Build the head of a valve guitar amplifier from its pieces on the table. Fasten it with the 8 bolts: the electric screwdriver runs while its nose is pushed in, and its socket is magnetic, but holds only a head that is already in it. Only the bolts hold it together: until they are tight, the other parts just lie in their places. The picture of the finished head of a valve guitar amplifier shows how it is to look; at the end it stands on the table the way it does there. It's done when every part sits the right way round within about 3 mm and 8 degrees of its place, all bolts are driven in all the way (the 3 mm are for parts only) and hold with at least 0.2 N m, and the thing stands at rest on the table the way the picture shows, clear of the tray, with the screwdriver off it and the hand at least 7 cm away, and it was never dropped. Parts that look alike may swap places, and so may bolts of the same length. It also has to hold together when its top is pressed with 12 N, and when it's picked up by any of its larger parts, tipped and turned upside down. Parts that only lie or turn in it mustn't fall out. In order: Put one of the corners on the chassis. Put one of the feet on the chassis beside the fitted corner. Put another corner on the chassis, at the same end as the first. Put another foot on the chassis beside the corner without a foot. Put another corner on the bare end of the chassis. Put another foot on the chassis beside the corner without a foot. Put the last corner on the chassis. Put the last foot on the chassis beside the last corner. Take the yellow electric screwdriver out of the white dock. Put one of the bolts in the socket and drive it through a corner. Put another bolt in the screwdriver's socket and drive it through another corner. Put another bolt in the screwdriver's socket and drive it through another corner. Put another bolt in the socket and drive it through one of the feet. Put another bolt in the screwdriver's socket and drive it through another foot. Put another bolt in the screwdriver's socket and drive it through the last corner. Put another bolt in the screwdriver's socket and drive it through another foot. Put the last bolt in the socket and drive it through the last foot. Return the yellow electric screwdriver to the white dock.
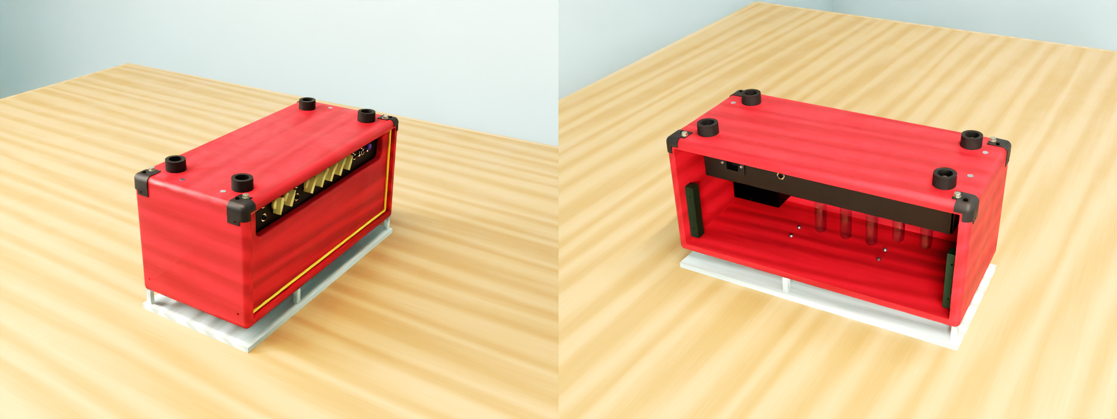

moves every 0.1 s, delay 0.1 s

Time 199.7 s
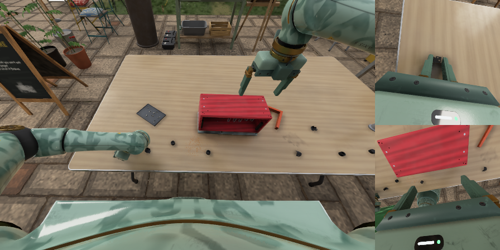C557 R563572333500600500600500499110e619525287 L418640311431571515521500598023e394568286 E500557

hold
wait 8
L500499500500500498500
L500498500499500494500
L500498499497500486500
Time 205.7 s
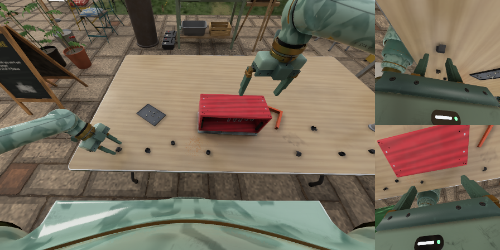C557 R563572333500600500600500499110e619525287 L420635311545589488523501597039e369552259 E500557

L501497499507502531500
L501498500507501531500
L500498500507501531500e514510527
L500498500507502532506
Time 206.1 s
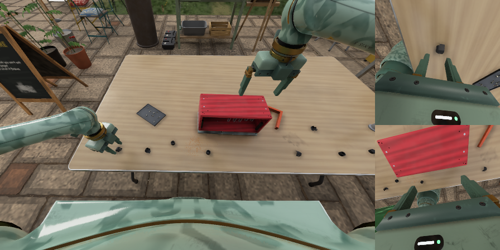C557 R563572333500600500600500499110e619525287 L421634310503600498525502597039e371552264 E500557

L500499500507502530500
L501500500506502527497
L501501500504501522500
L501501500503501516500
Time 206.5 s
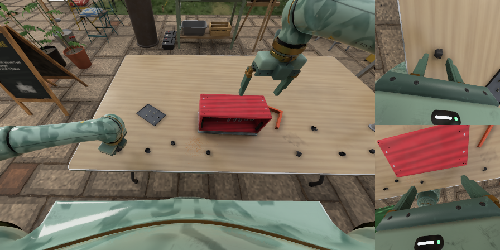C557 R563572333500600500600500499110e619525287 L421633310461592509527502596042e380558276 E500557

L500501500502501509500
L500500499500500504500
hold
hold
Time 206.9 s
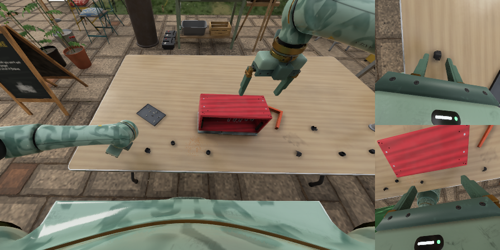C557 R563572333500600500600500499110e619525287 L421633311448584512527503596042e385561282 E500557

hold
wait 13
L499501500500501500497
L497506501500501500496
L495510502
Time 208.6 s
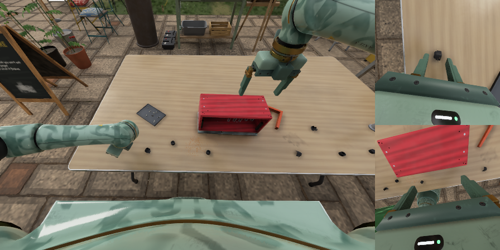C557 R563572333500600500600500499110e619525287 L421634311448584512528503596040e386561282 E500557

L493513503501501500497
L493513502
L495509501500500500497
L498504501500500500500
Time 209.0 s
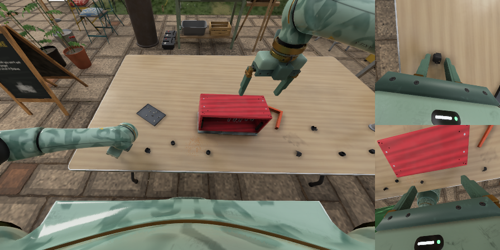C557 R563572333500600500600500499110e619525287 L418639312448584513529503596035e385563280 E500557

L500502500
hold
hold
hold
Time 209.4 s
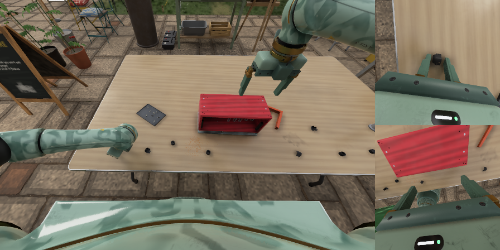C557 R563572333500600500600500499110e619525287 L418640312448584513529503596032e385564280 E500557

L500499500500500500503
L500500500
L500501499500500500497
L500501499
L500501499
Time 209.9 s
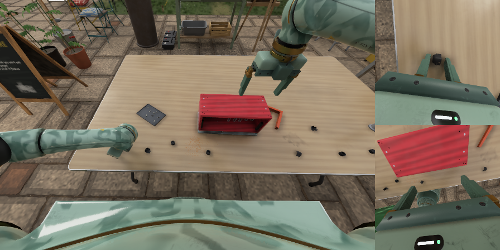C557 R563572333500600500600500499110e619525287 L418641312448584513529503596032e385564280 E500557

L500501500
L500501500
L500500500
L500500500500500500503
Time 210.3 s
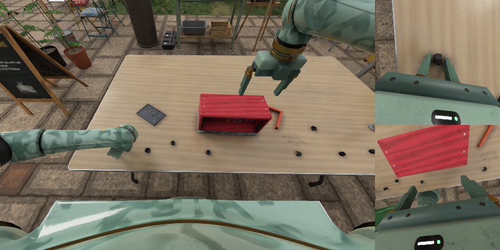C557 R563572333500600500600500499110e619525287 L418641312448584513529503596032e385564280 E500557

L500500500500500500503
L500500500500500500497
hold
hold
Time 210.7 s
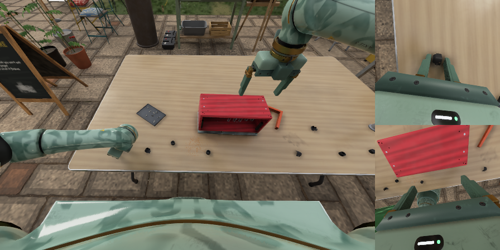C557 R563572333500600500600500499110e619525287 L418641312448584513529503596032e386564280 E500557

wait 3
L500499500500500500503
hold
L499500500500500500497
L499500500
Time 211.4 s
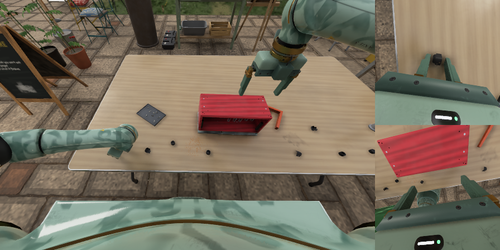C557 R563572333500600500600500499110e619525287 L418641312448584513529503596035e385564280 E500557

L500499500500500500497
hold
L500500499500500500497
L500500499
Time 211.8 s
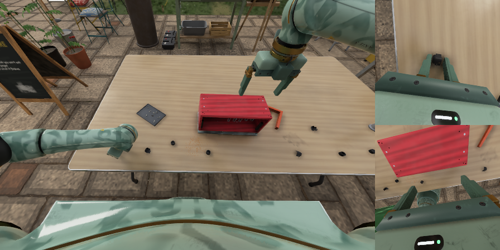C557 R563572333500600500600500499110e619525287 L418641312448584513529503596026e385564280 E500557

L500500499500500500497
L500499500
L500499500500500500497
hold
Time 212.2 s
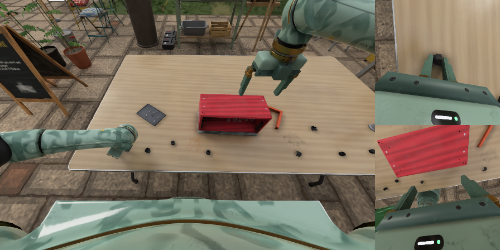C557 R563572333500600500600500499110e619525287 L418641312448584513529503596021e385564280 E500557

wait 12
L500498500
L500495500
L503490501
L509483502500499498500
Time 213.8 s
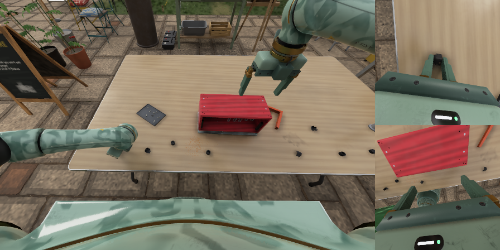C557 R563572333500600500600500499110e619525287 L418640312448584513529503596021e385563280 E500557

L517476504500499496500
L525470506500498494500
L534469508500498493500
L542471510500498491500
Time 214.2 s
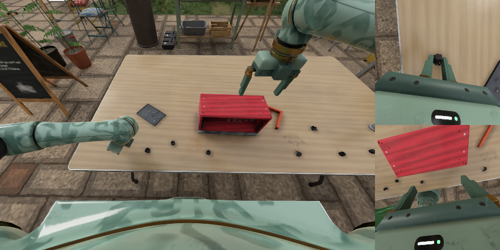C557 R563572333500600500600500499110e619525287 L424630314452587512527501596021e386560283 E500557

L546474512500497490500
L547476512500497489500
L547477512500497489500
L547478511500497489500
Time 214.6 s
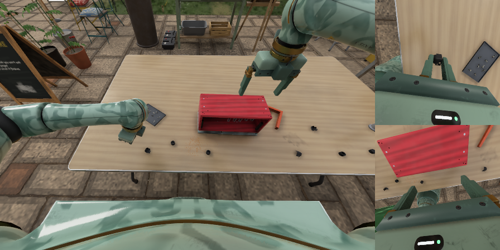C557 R563572333500600500600500499110e619525287 L444619318465593511524498597021e394555293 E500557

L548479511500497489500
L548480512500497488500
L549480513500497488500
L551480514501497488500e528500514
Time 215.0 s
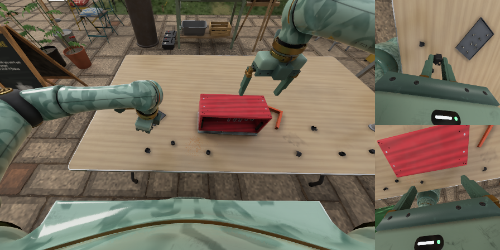C557 R563572333500600500600500499110e619525287 L464610323480597509518495598021e405552301 E500557

L552482513501497488500
L551484513500497488500
L552485514500497488500
L552486515501497487500
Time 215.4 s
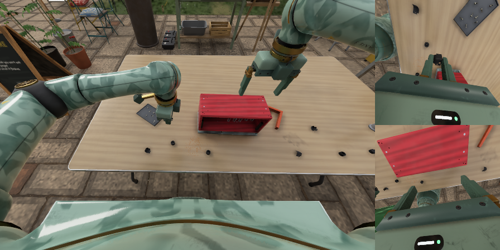C557 R563572333500600500600500499110e619525287 L486602329496600508513492599021e418551307 E500557

L552489515501497487500e532510504
L550494512501498488500
L543499510501498490500
L532502508501498492500
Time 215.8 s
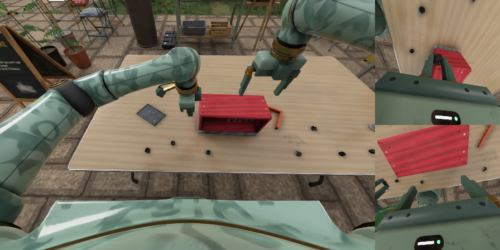C557 R563572333500600500600500499110e619525287 L509598334513599508507491599021e433554309 E500557

L521504505501499495500
L510504502502499497500
L503503500
L499502500
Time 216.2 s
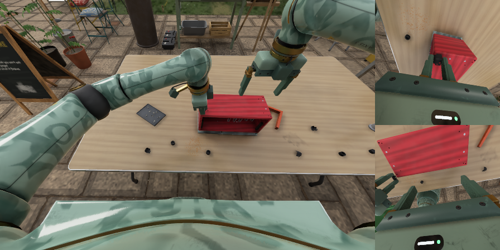C557 R563572333500600500600500499110e619525287 L519599337521597509504490599021e440557309 E500557

hold
hold
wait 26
L500500499
L499502499500500499500
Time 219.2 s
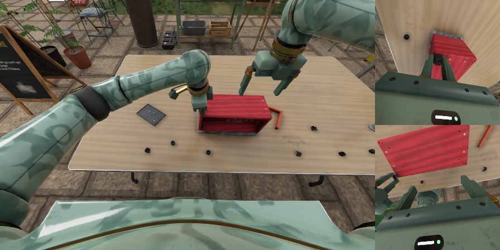C557 R563572333500600500600500499110e619525287 L519599337521597510504489599021e439557309 E500557

L498504499
L498505499499500499500
L499505499
L499504500
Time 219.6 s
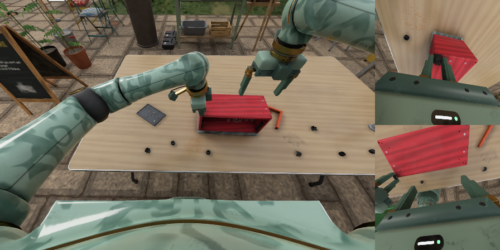C557 R563572333500600500600500499110e619525287 L518601337522597510504489599021e438559308 E500557

L500504500
L500504499
L500504499
hold
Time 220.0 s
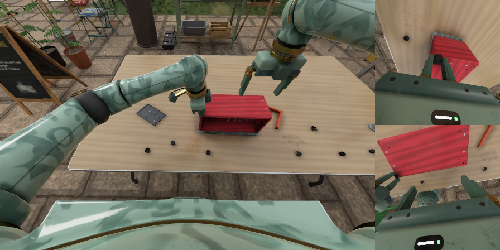C557 R563572333500600500600500499110e619525287 L518603337522597509504490599021e438560308 E500557

L500502500
hold
L500502499
L500502499
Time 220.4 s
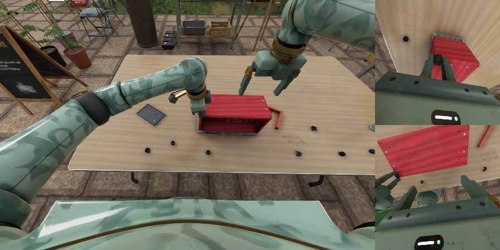C557 R563572333500600500600500499110e619525287 L518604337522597509504490599021e438561308 E500557

L500499500
hold
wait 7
L501499500
L502499500
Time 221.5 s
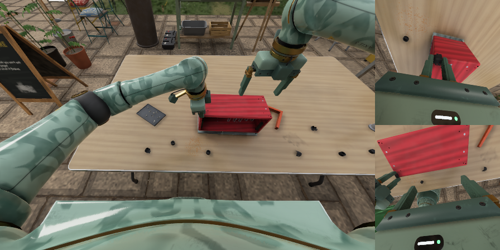C557 R563572333500600500600500499110e619525287 L518604337522597509504490599021e438561308 E500557

hold
hold
L501499501501499500504
hold
